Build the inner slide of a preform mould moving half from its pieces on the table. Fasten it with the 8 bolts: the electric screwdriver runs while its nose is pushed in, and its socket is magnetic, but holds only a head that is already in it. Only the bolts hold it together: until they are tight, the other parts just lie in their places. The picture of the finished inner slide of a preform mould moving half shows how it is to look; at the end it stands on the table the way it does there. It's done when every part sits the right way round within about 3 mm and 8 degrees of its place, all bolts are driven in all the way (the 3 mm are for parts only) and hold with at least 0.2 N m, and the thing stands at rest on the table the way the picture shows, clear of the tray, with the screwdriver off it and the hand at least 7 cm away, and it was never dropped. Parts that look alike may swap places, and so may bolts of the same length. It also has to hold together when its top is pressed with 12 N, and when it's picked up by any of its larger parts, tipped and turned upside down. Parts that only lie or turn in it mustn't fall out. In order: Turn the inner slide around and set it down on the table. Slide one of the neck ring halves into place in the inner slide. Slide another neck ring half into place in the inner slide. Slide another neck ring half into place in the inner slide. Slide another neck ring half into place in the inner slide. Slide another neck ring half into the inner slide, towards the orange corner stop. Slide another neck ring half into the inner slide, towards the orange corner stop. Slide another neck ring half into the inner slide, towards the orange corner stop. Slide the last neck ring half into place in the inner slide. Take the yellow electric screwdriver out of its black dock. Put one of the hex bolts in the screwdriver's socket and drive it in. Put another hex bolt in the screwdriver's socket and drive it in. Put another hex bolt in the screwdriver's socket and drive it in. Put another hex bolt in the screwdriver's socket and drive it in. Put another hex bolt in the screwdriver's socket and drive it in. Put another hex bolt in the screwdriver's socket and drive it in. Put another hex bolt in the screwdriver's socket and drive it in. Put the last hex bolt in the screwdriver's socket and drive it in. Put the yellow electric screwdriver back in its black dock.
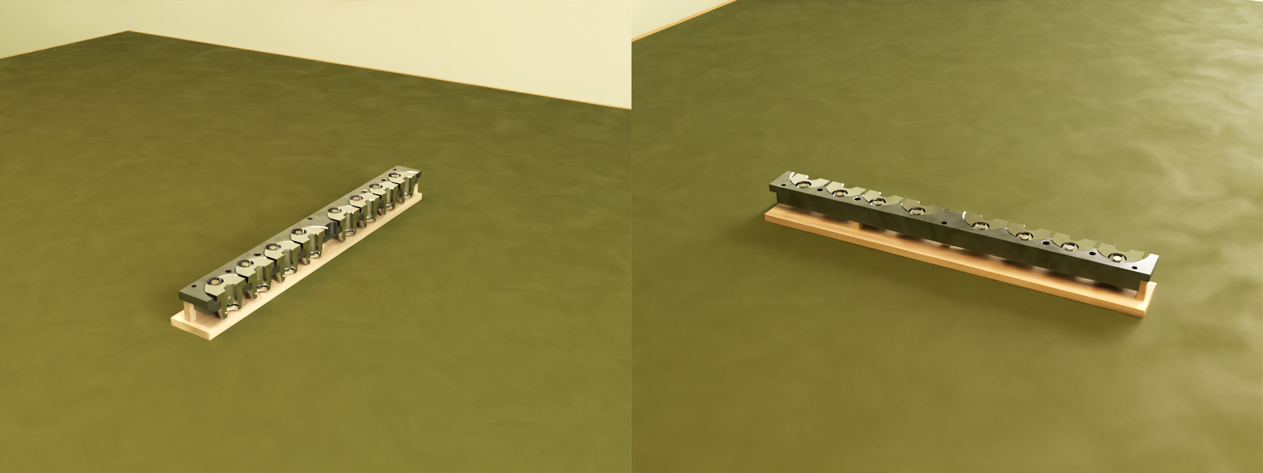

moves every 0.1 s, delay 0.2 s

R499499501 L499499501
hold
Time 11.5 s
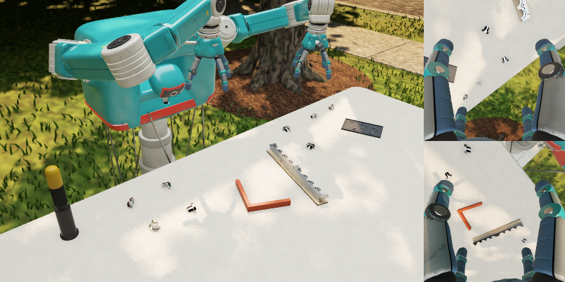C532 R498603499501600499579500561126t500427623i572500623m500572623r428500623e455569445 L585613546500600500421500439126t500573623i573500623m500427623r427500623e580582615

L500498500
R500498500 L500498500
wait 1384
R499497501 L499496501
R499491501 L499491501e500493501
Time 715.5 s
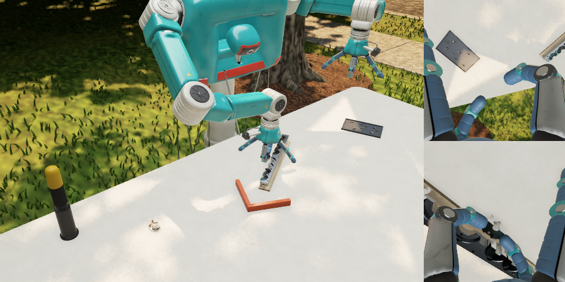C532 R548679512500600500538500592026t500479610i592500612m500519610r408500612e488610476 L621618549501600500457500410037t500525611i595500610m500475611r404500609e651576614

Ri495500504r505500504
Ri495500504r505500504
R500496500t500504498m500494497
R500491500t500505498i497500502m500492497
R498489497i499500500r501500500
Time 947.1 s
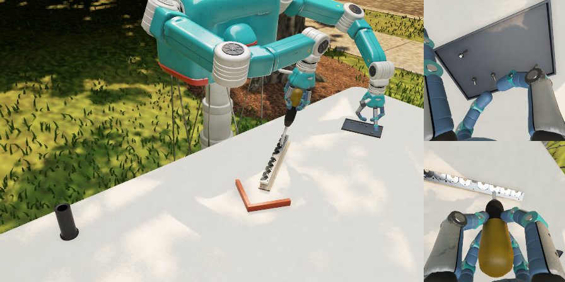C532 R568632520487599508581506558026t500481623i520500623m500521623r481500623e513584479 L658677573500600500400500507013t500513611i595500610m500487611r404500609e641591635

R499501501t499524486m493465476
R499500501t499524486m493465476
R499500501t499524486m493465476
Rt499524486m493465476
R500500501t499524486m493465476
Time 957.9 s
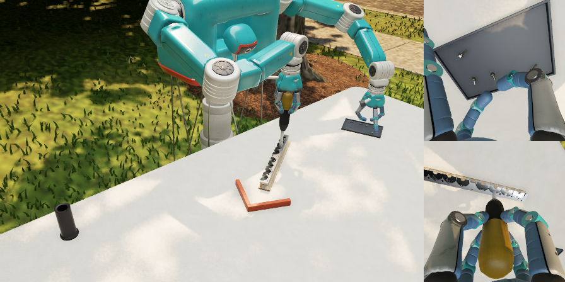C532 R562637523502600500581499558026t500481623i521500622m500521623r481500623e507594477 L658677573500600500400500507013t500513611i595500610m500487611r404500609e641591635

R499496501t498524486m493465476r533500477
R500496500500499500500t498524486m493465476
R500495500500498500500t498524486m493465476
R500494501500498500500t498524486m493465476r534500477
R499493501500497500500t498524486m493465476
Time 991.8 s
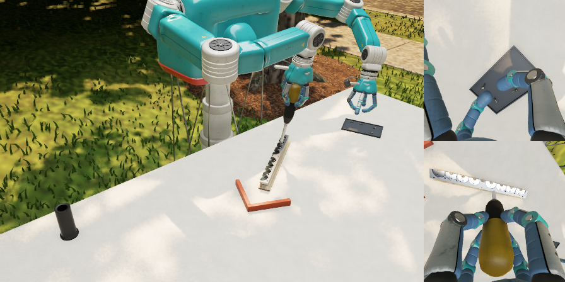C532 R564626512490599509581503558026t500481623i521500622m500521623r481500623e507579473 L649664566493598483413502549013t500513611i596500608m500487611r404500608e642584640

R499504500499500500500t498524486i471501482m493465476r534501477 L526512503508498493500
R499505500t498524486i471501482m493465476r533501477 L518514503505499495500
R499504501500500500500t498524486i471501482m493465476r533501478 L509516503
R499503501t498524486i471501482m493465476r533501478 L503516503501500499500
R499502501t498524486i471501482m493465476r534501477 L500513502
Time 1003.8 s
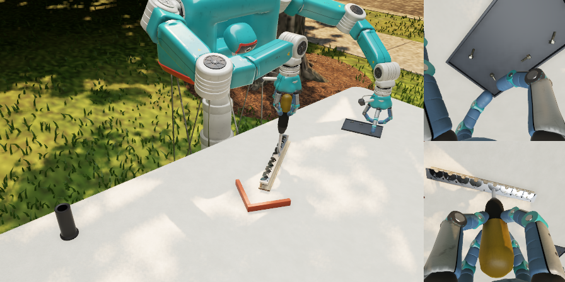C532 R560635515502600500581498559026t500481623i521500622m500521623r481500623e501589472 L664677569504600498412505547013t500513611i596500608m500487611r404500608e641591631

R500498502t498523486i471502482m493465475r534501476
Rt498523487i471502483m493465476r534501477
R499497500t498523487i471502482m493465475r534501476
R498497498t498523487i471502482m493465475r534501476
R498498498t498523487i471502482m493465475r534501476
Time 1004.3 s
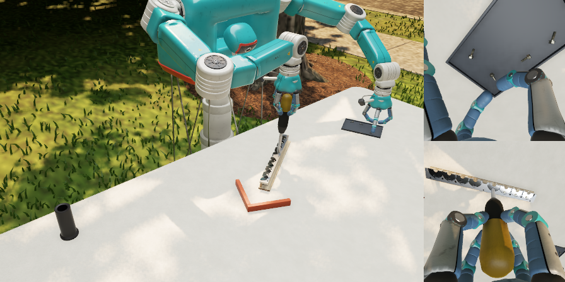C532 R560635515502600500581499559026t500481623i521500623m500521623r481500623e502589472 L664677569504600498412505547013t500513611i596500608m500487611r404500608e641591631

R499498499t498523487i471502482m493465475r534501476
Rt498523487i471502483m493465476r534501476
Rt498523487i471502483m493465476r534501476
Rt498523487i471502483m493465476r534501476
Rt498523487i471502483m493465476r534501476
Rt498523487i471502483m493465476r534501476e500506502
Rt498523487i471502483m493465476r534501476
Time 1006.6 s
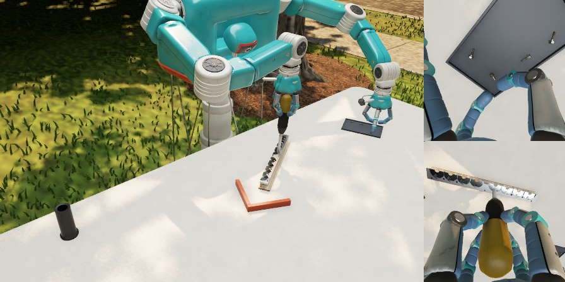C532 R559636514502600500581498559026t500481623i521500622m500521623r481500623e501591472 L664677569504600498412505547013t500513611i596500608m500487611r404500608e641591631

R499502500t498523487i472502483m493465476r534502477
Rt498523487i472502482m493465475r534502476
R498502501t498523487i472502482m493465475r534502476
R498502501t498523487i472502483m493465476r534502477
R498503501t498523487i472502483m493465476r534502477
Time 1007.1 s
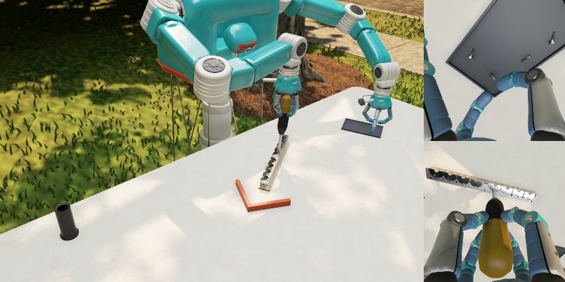C532 R559636515502600500581498559026t500481623i521500622m500521623r481500623e500591472 L664677569504600498412505547013t500513611i596500608m500487611r404500608e641591631

Rt498523487i472502483m493465476r534502477
Rt498523487i472502483m493465475r534502476
R498502500t498523487i472502483m493465475r534502476
Rt498523487i472502483m493465476r534502477
R498503501t498523487i472502483m493465475r533502477
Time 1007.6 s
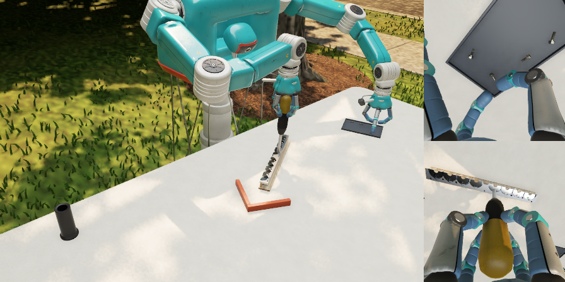C532 R559636515502600500581498559026t500481623i521500622m500521623r481500623e500591472 L664677569504600498412505547013t500513611i596500608m500487611r404500608e641591631

Rt498523487i472502483m493465475r534502477
Rt498523487i472502483m493465475r534502477
Rt498523487i472502483m493465475r534502477
Rt498523487i472502483m493465475r533502477
R498503500t498523487i472502483m493465475r533502477
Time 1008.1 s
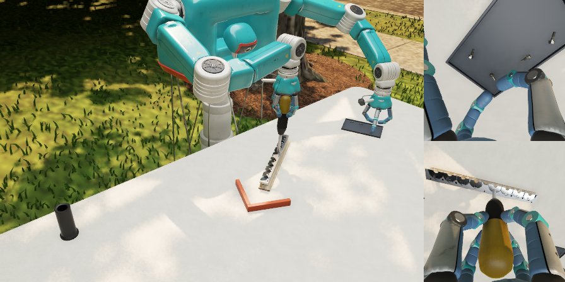C532 R559637515502600500581498559026t500481623i521500622m500521623r481500623e500592472 L664677569504600498412505547013t500513611i596500608m500487611r404500608e641591631

Rt498523487i472502483m493465475r534502477
Rt498523487i472502483m493465475r533502477
Rt498523487i472502484m493465476r533502478
Rt498523487i472502484m493465476r533502478
R499503501t498523487i472502483m493465475r533502477
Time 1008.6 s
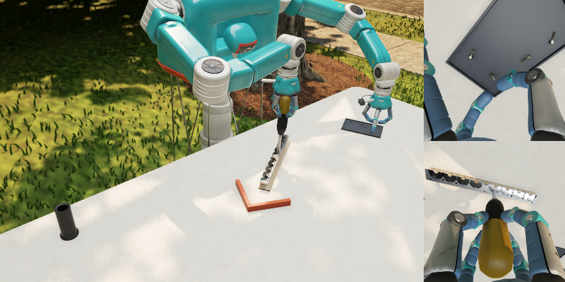C532 R559637515502600500581498559026t500481623i521500622m500521623r481500623e500592472 L664677569504600498412505547013t500513611i596500608m500487611r404500608e641591631

Rt498523487i472502484m493465476r534502477
Rt498523487i472502484m493465476r534502477
Rt498523486i472502483m493465475r533502477
R499503500t498523486i472502483m493465475r533502477
Rt498523487i472502483m493465475r533502477
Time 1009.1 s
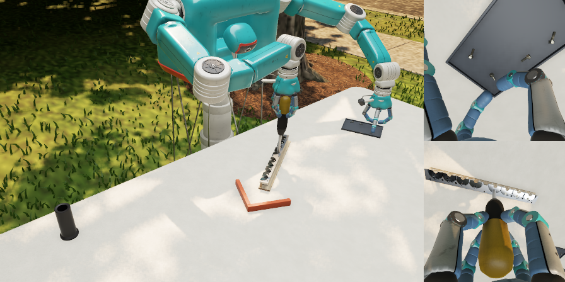C532 R559637515502600500581498559026t500481623i521500622m500521623r481500623e500592472 L664677569504600498412505547013t500513611i596500608m500487611r404500608e641591631

Rt498523487i472502483m493465475r533502477
Rt499523487i472502483m493465475r533502477
Rt499523487i472502483m493465475r533502477
Rt499523487i472502483m493465475r533502477
R499503500t499523487i472502483m493465475r533502477
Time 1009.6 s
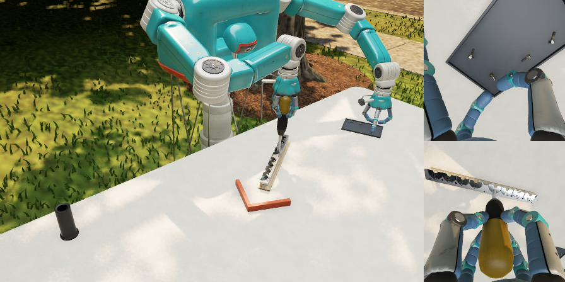C532 R559637515502600500581498559026t500481623i521500622m500521623r481500623e500592472 L664677569504600498412505547013t500513611i596500608m500487611r404500608e641591631

Rt499523487i472502483m493465475r533502477
Rt499523487i472502483m493465475r533502477
Rt499523487i472502483m493465475r533502477
R498503501t499523487i472502483m493465475r533502477
Rt499523487i472502483m493465475r533502477
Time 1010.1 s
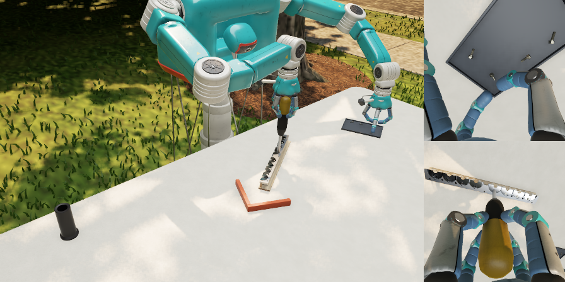C532 R559637515502600500581498559026t500481623i521500622m500521623r481500623e500592472 L664677569504600498412505547013t500513611i596500608m500487611r404500608e641591631

R499503500t499523487i472502483m493465475r533502477
Rt499523487i472502484m493465476r533502478
Rt499523487i472502484m493465476r533502478
Rt499523487i472502484m493465476r533502478
Rt499523487i472502483m493465475r533502477
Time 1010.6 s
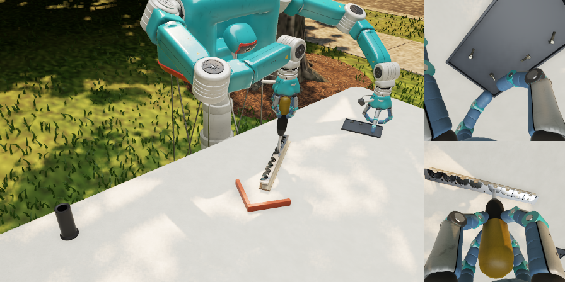C532 R559638515502600500581498559026t500481623i521500622m500521623r481500623e500592472 L664677569504600498412505547013t500513611i596500608m500487611r404500608e641591631

Rt499523487i472502483m493465475r533502477
Rt499523487i472502483m493465475r533502477e498511503
Rt499523487i472502484m493465476r533502478
R498502501t499523487i472502484m493465476r533502478
R499500500t499523487i472502483m493465475r533502477
R499498500t499523487i472502483m493465475r533502477
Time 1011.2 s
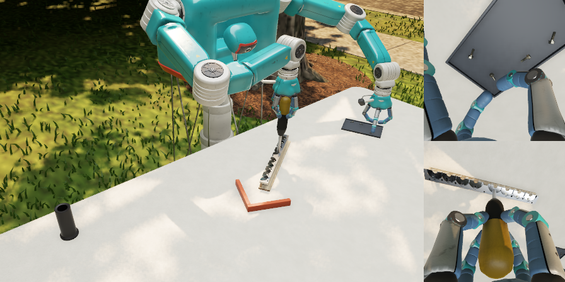C532 R559638515502600500581498559026t500481623i521500622m500521623r481500623e500594473 L664677569504600498412505547013t500513611i596500608m500487611r404500608e641591631

R499497500500502500500t499523487i472502483m493465475r533502477
R499497500t499523487i472502483m493465475r533502477
R499497501500500500500t499523487i472502483m493465475r533502477
R499496501500498500500t499523487i472502483m493465475r533502477
R499495501500497500500t499523487i472502484m493465476r533502477
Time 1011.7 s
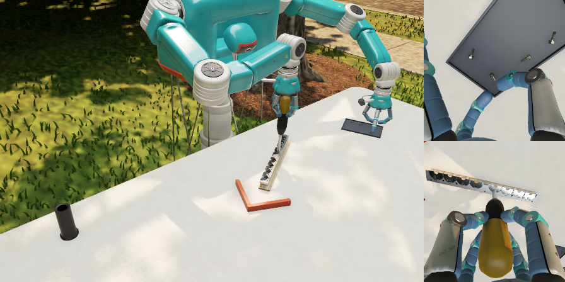C532 R559636515502600500582498558026t500481623i521500622m500521623r481500623e500594473 L664677569504600498412505547013t500513611i596500608m500487611r404500608e641591631

R500494501500497500500t499523487i472502484m493465476r534502477
R500492501t499523486i472502483m493465475r534502476
R499490501499498500500t499523487i471502483m493465475r534502476
R498487501499497500500t499523487i471502483m493465475r534502477e502488497
R499484500500499500500t499523487i471502483m493465475r533502477e502484495
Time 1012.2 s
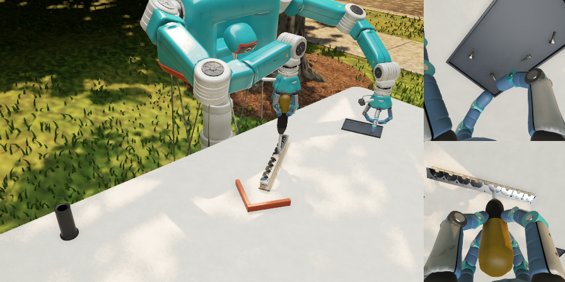C532 R559635515502600500579498561026t500481623i521500622m500520623r481500623e500592472 L664677569504600498412505547013t500513611i596500608m500487611r404500608e641591631

R499483500500502500500t499523487i471502483m493465475r534502477e502483496
R499486501500503500500t499523486i471502483m494465475r534501476
R499489501t499523486i471502483m494465475r534501476
R499493501t499523487i471502483m494465476r534501477
Rt499523487i471502483m494465476r533501477
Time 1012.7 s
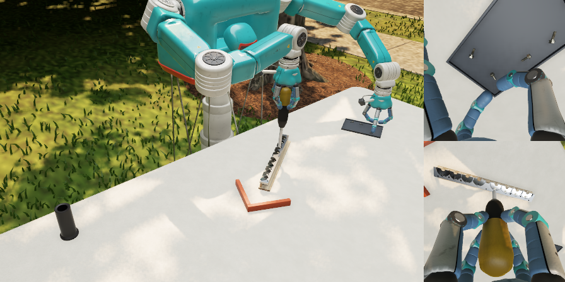C532 R558628515502600500580499560026t500481623i521500622m500520623r481500623e501586471 L664677569504600498412505547013t500513611i596500608m500487611r404500608e641591631

Rt499523487i471502483m494465476r534501477
Rt499523487i471502483m494465476r534501477
Rt499523487i471502483m494465476r534501477
Rt499523487i471502483m494465476r534501477
Rt499523487i471502483m494465476r534501477
Rt499523487i471502483m494465476r534501477
Rt499523487i471502483m494465476r534501477
Rt499523487i471502483m494465476r534501477
Rt499523487i471502483m494465476r534501477
Rt499523487i471502483m494465476r534501477
Rt499523487i471502483m494465476r534501477
Rt499523487i471502483m494465476r534501477
Rt499523487i471502483m494465476r534501477
Rt499523487i471502483m494465476r534501477
Rt499523487i471502483m494465476r534501477
Rt499523487i471502483m494465476r534501477
Rt499523487i471502483m494465476r534501477
Rt499523487i471502483m494465476r534501477
Rt499523487i471502483m494465476r534501477
Rt499523487i471502483m494465476r534501477
Rt499523487i471502483m494465476r534501477
Rt499523487i471502483m494465476r534501477
Rt499523487i471502483m494465476r534501477
Rt499523487i471502483m494465476r534501477
Rt499523487i471501483m494465476r534501477
Rt499523487i471501483m494465476r534501477
Rt499523487i471501483m494465476r534501477
Rt499523487i471501483m494465476r534501477
Rt499523486i471501482m494465475r534501476
Rt499523486i471501482m494465475r534501476
Rt499523486i471501482m494465475r533501477
Rt499523486i471501482m494465475r533501477
Rt499523487i471501483m494465476r534501477
Rt499523486i471501482m494465475r534501476
Rt499523486i471501482m494465475r534501476
Rt499523486i471501482m494465475r533501477
Rt499523486i471501482m494465475r533501477
Rt499523487i471501483m494465476r534501477
Rt499523486i471501482m494465475r534501476
Rt499523486i471501482m494465475r534501476
Rt499523486i471501482m494465475r533501477
Rt499523486i471501482m494465475r533501477
Rt499523486i471501482m494465475r533501477
Rt499523486i471501482m494465475r534501476
Rt499523486i471501482m494465475r534501476
Rt499523486i471501482m494465475r534501477
Rt499523486i471501482m494465475r533501477
Rt499523486i471501482m494465475r533501477
Rt499523486i471501482m494465475r534501476
Rt499523486i471501482m494465475r534501476
Rt499524486i471501482m494465475r534501477
Rt499524486i471501482m494465475r533501477
Rt499523486i471501482m494465475r533501477
Rt499523486i471501482m494465475r534501477
Rt499523486i471501482m494465475r534501476
Rt499524487i471501482m494465476r534501477
Rt499524486i471501482m494465475r533501477
Rt499524486i470501482m494465475r533501477
Rt499524486i470501482m494465475r534501477
Rt499524486i471501482m494465475r534501476 Lt500499500m500501500
Rt499524486i470501482m494465475r534501477 L500500501
Rt499524486i470501482m494465475r533501477 L500502501500501500500
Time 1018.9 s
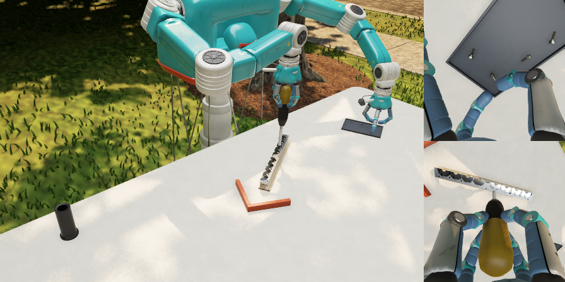C532 R559628515502600500580499560026t500481623i521500622m500520623r481500623e501586471 L664677569504600498412505547013t500513611i596500608m500487611r404500608e641591631

Rt499524486i470501482m494465475r533501477 L500504500
Rt499524486i470501482m494465475r534501477 L500504500500501500500
Rt499524486i470501482m494465476r534501477 L500503501500502500500
Rt499524486i470501482m494465475r534501477 L499503501
Rt499524486i470501482m494465475r533501477 L499503501
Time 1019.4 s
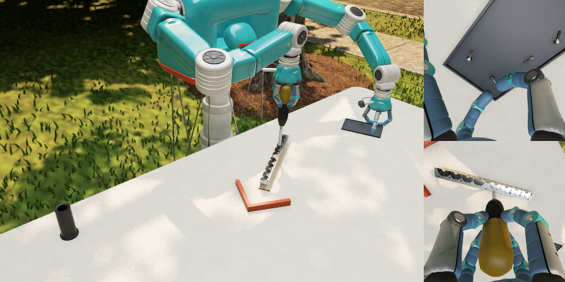C532 R559628515502600500580499560026t500481623i521500622m500520623r481500623e501586471 L665680569504600498413505550011t500512611i596500608m500488611r404500608e641592630

Rt499524486i470501482m494465475r533501477 L499503501
Rt499524486i470501482m494465476r534501477 L500503501500501499500
Rt499524486i470501482m494465476r534501477 L500504501
Rt499524486i470501482m494465476r534501477 L499503500499500500500
Rt499524486i470501482m494465476r533501477 L499501500
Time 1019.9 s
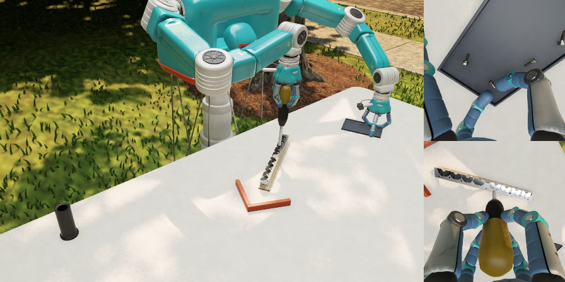C532 R559628515502600500580499560026t500481623i521500622m500521623r481500623e501586471 L665683569505600498414505551011t500512611i596500608m500488611r404500608e640594630

Rt499524486i470501482m494465476r533501477 L500500500
Rt499524486i470501482m494465476r534501477 L500500500
Rt499524486i470501482m494465476r534501477 L500499501
Rt499524486i470501482m494465476r534501477 L500498500t500500501
Rt499524486i470501482m494465476r533501477
Rt499524486i470501482m494465476r533501477
Rt499524486i470501482m494465476r533501477
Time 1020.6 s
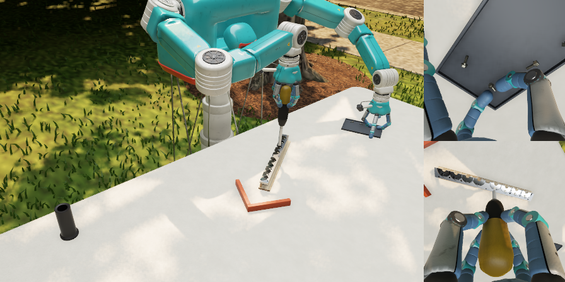C532 R559628515502600500580499560026t500481623i521500622m500521623r481500623e501586471 L665683569504600497414505550010t500511611i596500608m500488611r404500608e640594629

Rt499524486i470501482m494465476r534501477
Rt499524486i470501482m494465476r534501477
Rt499524486i470501482m494465476r534501477
Rt499524486i470501482m494465476r533501477 Lt500496501m500505500
Rt499524486i470501482m494465476r533501477 L499499501t500495500
Rt499524486i470501482m494465476r533501477 Lm500505500
Rt499524486i470501482m494465476r534501477 Lt500495500m500506499
Rt499524486i470501482m494465476r534501477 Lt500497500m500504499
Rt499524486i470501482m494465476r534501477 Lt500499499i498500502m500503498r502500502
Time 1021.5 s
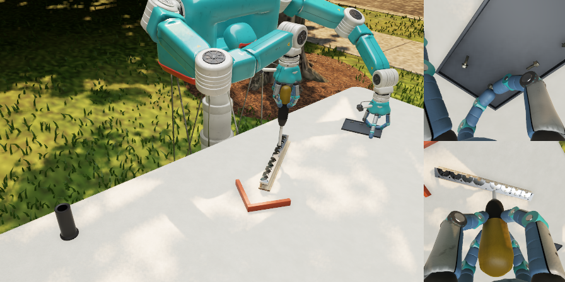C532 R559628515502600500580499560026t500481623i521500622m500521623r481500623e501586471 L665683569504600497414505550000t500506611i596500608m500493611r404500608e640594629

Rt499524486i470501482m494465476r533501477 Li497500503m500503497r505500504
Rt499524486i470501481m494465475r533501477 Li496500503
Rt499524486i470501482m494465476r533501477 Lt500499499i495500504r505500504
Rt499524486i470501482m494465476r534501477 Li495500504r505500504
Rt499524486i470501482m494465476r534501477 Lt500498499i496500503m500504498r505500504
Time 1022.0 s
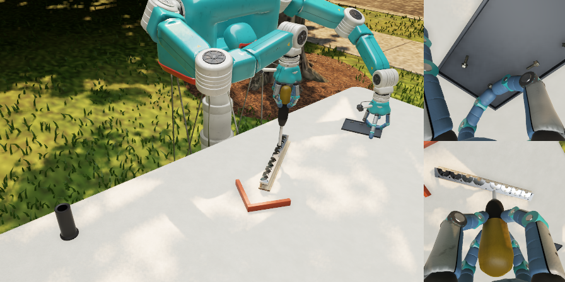C532 R559628515502600500580499560026t500481623i521500622m500520623r481500623e501586471 L665683569504600497414505550000t500506610i592500611m500494611r408500612e640594629

Rt499524486i470501482m494465476r534501477 Lt500497498i495500504m500505497r506500504
Rt499524486i470501481m494465475r533501477 Li494500504
Rt499524486i470501481m494465475r533501477 Li494500504r506500504
Rt499524486i470501482m494465476r533501477 L500497500
Rt499524486i470501482m494465476r534501477 L500492500i494500504r506500504
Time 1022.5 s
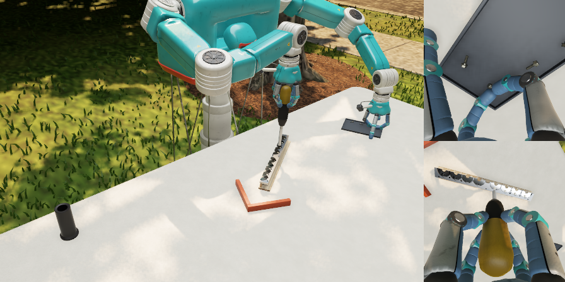C532 R559628515502600500580499560026t500481623i521500622m500520623r481500623e501586471 L665683569504600497414505550000t500506610i587500615m500494611r412500615e640594629

Rt499524486i470501482m494465476r534501477 L500487500
Rt499524486i470501482m494465476r533501477 L500486500i495500503r504500502
Rt499524486i470501481m494465475r533501477 L500489501r503500502
Rt499524486i470501482m494465476r533501477 L499494501r503500501
Rt499524486i470501482m494465476r534501477 Li498500501r503500501
